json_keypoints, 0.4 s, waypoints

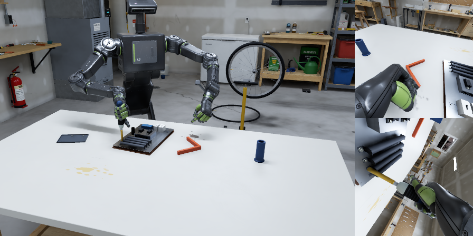R 624 -326 920, 61 -75 -26, 77 64 -4, 0, tips 65 96 78, 21 30 70, 5 29 61, -11 28 55, -27 37 70. L 638 95 858, -17 -61 -77, -98 15 10, 0, tips 21 -44 80, 17 -47 124, 6 -44 74, -10 -40 66, -22 -38 60. Base. Camera 2039 -587 1476, -86 36 -36, 39 92 0
{"right": {"points": [551.0, -236.2, 951.9, 616.3, -332.5, 920.8, 631.7, -319.7, 920.0], "thumb": [64.7, 96.4, 78.1], "index": [20.8, 30.0, 70.3], "middle": [5.3, 28.9, 60.8], "ring": [-11.0, 28.1, 55.4], "little": [-27.2, 37.1, 69.7]}, "left": {"points": [658.1, 169.1, 950.1, 627.7, 96.9, 858.7, 647.4, 93.9, 856.7], "thumb": [21.5, -44.1, 80.4], "index": [17.3, -47.0, 124.1], "middle": [6.1, -43.5, 74.3], "ring": [-10.3, -40.1, 65.6], "little": [-22.2, -38.5, 59.6]}, "base": [0.0, 0.0, 0.000]}

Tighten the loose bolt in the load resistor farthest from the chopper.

{"right": {"points": [550.9, -236.0, 946.8, 616.0, -332.4, 916.0, 631.8, -319.4, 915.1], "thumb": [64.1, 95.8, 79.6], "index": [20.9, 29.6, 67.5], "middle": [5.5, 30.7, 58.9], "ring": [-10.9, 28.9, 53.3], "little": [-27.3, 37.5, 67.1]}, "left": {"points": [658.3, 169.0, 950.1, 627.9, 96.8, 858.6, 647.6, 93.9, 856.6], "thumb": [21.5, -44.1, 80.3], "index": [16.9, -46.9, 124.0], "middle": [6.2, -43.4, 75.0], "ring": [-10.3, -40.0, 65.5], "little": [-22.2, -38.4, 59.5]}, "base": [0.0, -0.2, 0.000]}
